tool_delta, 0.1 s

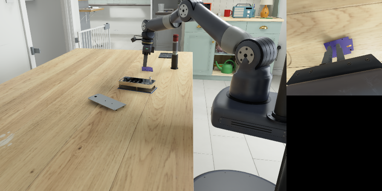R 8 392 1446, -11 99 1, -1 -1 100, 15. Base. Camera 429, 0 38 93, 100 0 0

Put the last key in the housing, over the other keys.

R500500508
